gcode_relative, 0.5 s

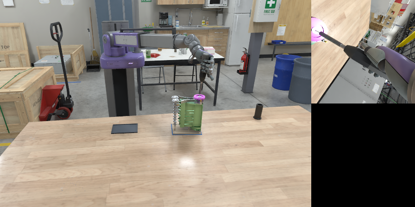R 852 452 351, 77 -47 -43, 44 88 -18, 0, tips 65 96 79, 21 44 88, 5 35 81, -11 32 76, -28 39 73. Base. Camera 1826 120 659, -90 10 -42, 11 99 -1

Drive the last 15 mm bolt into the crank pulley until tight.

G91 G1 X1.0 Y-0.7 Z-2.8
